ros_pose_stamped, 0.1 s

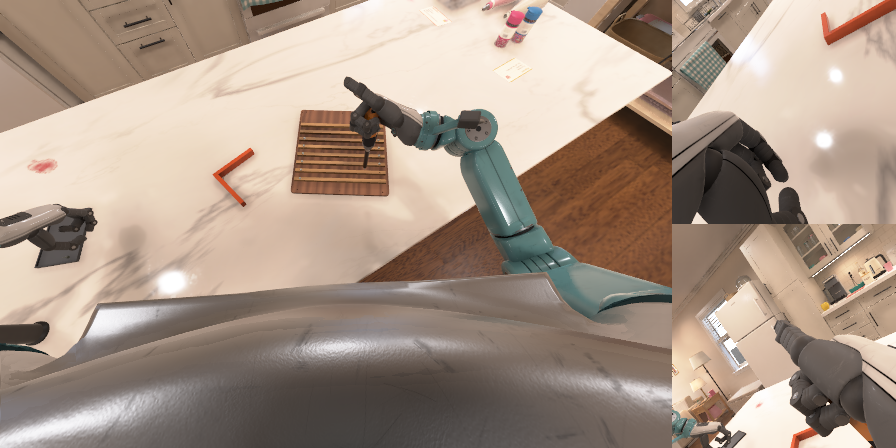R 423 -35 242, -41 90 -15, 88 44 17, 0, tips 65 95 79, 22 38 59, 5 35 57. L 352 570 42, -1 -7 -100, -94 33 -1, 2, tips 18 -34 106, 18 -60 108, 7 -43 74. Base. Head -4 68. Camera 137 -4 547, 37 -3 -93, -7 -100 0
right_pose: {position: {x: 0.4232, y: -0.0349, z: 0.2424}, orientation: {x: -0.352, y: -0.672, z: -0.398, w: 0.516}}
right_gripper: {position: 0.0000}
right_thumb: {thumb_x: 0.0646, thumb_y: 0.0952, thumb_z: 0.0794}
right_index: {index_x: 0.0224, index_y: 0.0383, index_z: 0.0592}
right_middle: {middle_x: 0.0049, middle_y: 0.0355, middle_z: 0.0570}
left_pose: {position: {x: 0.3522, y: 0.5701, z: 0.0422}, orientation: {x: 0.578, y: -0.815, z: 0.027, w: 0.025}}
left_gripper: {position: 0.0021}
left_thumb: {thumb_x: 0.0179, thumb_y: -0.0344, thumb_z: 0.1060}
left_index: {index_x: 0.0185, index_y: -0.0595, index_z: 0.1079}
left_middle: {middle_x: 0.0065, middle_y: -0.0434, middle_z: 0.0739}
base: {forward: 0.0000, left: 0.0000, turn_left: 0.000}
head: {pan: -0.068, tilt: 1.186}

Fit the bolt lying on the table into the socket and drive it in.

right_pose: {position: {x: 0.4553, y: -0.0692, z: 0.2481}, orientation: {x: -0.390, y: -0.610, z: -0.427, w: 0.542}}
right_thumb: {thumb_x: 0.0635, thumb_y: 0.0959, thumb_z: 0.0790}
right_index: {index_x: 0.0227, index_y: 0.0399, index_z: 0.0587}
right_middle: {middle_x: 0.0050, middle_y: 0.0390, middle_z: 0.0550}
left_pose: {position: {x: 0.3347, y: 0.6201, z: 0.0432}, orientation: {x: 0.631, y: -0.776, z: 0.012, w: 0.010}}
left_gripper: {position: 0.0019}
left_thumb: {thumb_x: 0.0180, thumb_y: -0.0345, thumb_z: 0.1059}
left_index: {index_x: 0.0184, index_y: -0.0595, index_z: 0.1078}
left_middle: {middle_x: 0.0065, middle_y: -0.0435, middle_z: 0.0741}
base: {forward: -0.0002, left: 0.0002, turn_left: 0.000}
